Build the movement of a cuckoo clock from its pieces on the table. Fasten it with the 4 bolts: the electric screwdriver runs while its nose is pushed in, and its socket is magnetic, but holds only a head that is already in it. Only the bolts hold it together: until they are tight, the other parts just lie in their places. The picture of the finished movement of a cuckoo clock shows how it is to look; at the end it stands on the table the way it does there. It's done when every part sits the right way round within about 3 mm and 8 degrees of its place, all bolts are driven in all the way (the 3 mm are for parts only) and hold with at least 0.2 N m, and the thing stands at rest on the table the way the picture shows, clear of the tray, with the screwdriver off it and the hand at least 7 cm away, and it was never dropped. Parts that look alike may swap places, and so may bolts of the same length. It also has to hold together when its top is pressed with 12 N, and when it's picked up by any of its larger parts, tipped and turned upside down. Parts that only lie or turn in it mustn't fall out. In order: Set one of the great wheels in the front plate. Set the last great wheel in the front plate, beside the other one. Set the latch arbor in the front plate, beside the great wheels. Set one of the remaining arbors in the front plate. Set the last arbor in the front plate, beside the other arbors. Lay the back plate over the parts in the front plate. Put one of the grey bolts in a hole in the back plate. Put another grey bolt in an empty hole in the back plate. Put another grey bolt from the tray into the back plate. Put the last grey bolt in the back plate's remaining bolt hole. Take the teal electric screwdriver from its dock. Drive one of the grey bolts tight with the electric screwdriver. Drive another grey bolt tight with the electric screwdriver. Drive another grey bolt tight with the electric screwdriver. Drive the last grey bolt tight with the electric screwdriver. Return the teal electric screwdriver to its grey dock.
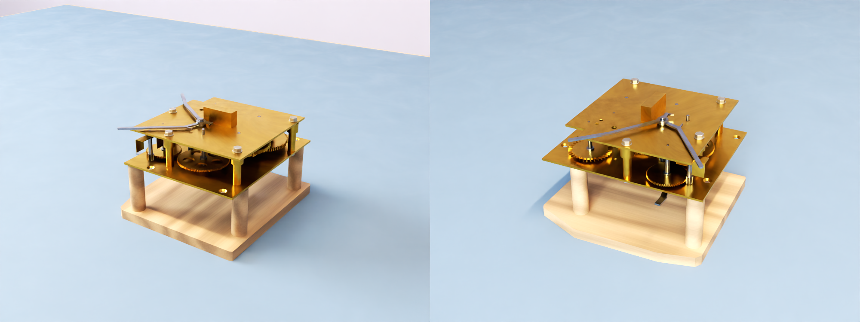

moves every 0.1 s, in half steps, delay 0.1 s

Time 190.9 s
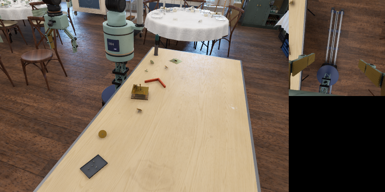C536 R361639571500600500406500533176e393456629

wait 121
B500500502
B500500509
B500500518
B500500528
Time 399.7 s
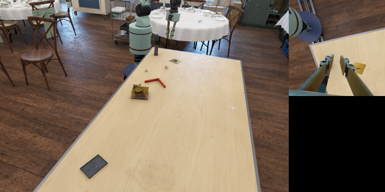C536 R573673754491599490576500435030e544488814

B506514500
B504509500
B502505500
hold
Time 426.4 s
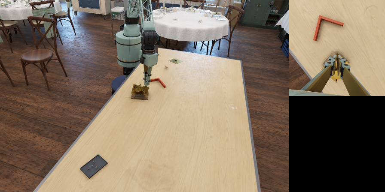C536 R509693553499600498550499413003e494540651

hold
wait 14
R500502500
R500506500
R500508500
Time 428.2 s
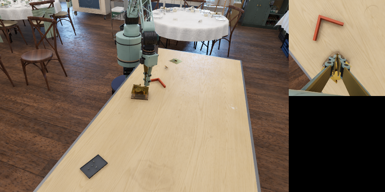C536 R509693553499600497550498413003e494540651

R500506500
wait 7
R500500500
R500498500
hold
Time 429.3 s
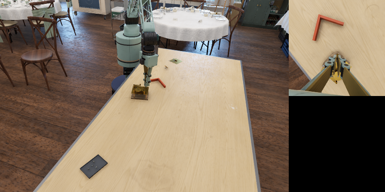C536 R509694553499600497550498413003e494540651

hold
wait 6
R499500498
R497500497497500500500
R497500497
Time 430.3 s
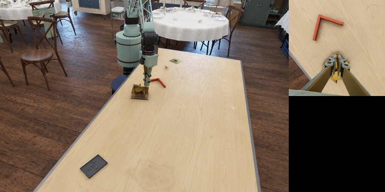C536 R509694553499600497550498413003e494540651

hold
R499500498
hold
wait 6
R500500500503500500500
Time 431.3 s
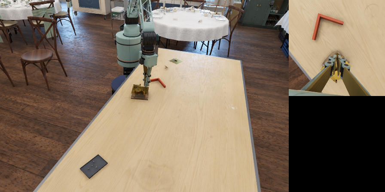C536 R509694552499600496550497413003e493540651

R502500499504500502500
hold
hold
hold
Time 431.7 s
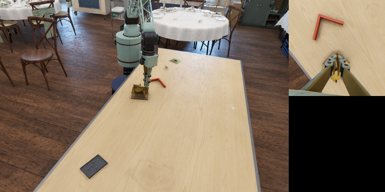C536 R509694552498600498550499413003e494541650

R500500500
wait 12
R500502500
R500504500
hold
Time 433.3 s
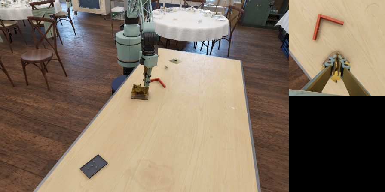C536 R509694552498600498550499413003e494542650

hold
hold
hold
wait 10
R500500500497500500500
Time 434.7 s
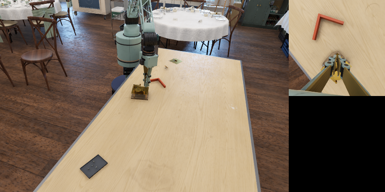C536 R509694552498600498550499413003e494542650

R498502501493500501500
R500502503487500503500
R502502506487500503500
R502502506493500504500
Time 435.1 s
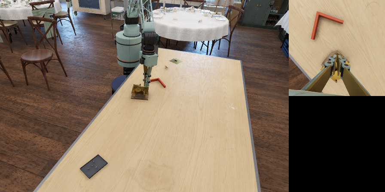C536 R509694553497599490550492414003e495537654

hold
R500500500
hold
hold
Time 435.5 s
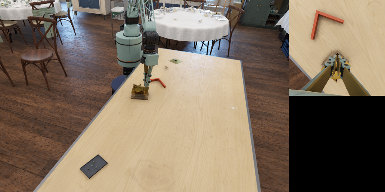C536 R509694553496599489550493414003e495537654

hold
hold
hold
R500500500500500500514
R500500500500500500504
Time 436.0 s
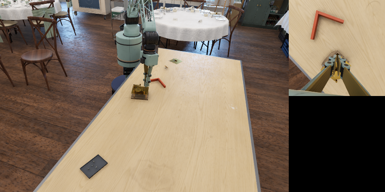C536 R509694553496599489550493414006e495537654

hold
hold
hold
hold
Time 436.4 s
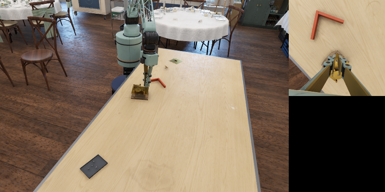C536 R509694553496599489550493414010e495537654

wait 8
R500498500
R500496500
hold
hold
hold
hold
hold
R500498500500500500504
R504486502
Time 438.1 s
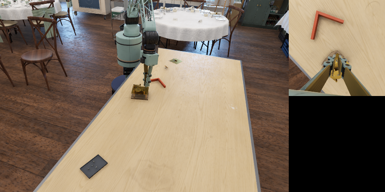C536 R509694553496599489550493414010e495536654

R511472507501500502500
R528472515504500507497
R544482521506500510500
R548492523506500510500
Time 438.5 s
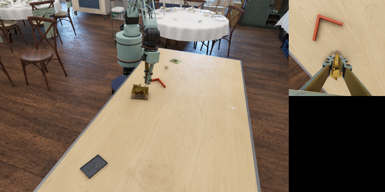C536 R513689555493599491550495414014e500534657

R537496519505502509500
R525498511502500506500
R508500504
hold
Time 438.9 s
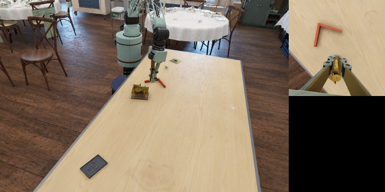C536 R520688558487599493550500413011e505535658

hold
hold
hold
hold
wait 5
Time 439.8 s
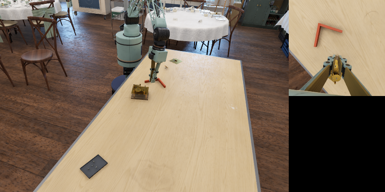C536 R520688558488599493550500413011e505535657

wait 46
R500498500500500500540
R500488500500500500540
R502476499500500500540
R502480499500500500540
R500494500500500500529
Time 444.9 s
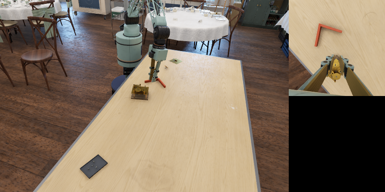C536 R520684558488599493550500413038e505533659

hold
hold
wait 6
B501501500
B503505500
